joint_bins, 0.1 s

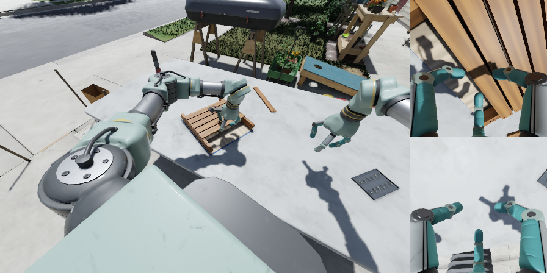R joints 92 11 -100 48 -113 101 -49, 649 -111 891, 0 0 -100, -59 -81 0, 66, tips 0 -41 143, 36 21 143, -35 21 143. L joints 78 41 -87 89 -144 110 86, 553 292 820, 5 19 -98, 29 94 19, 56, tips 0 36 137, 31 -18 138, -31 -18 137. Torso joints 320. Base. Head 39 50. Camera 87 49 1349, 49 40 -77, 63 -78 0

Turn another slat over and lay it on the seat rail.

128 128 128 128 128 128 128 118 128 128 128 128 128 128 128 128 128 131 129 128 129 129 130 127 100 128 128 128 128 128 128 128 128 128 128 128 128 128 128 128
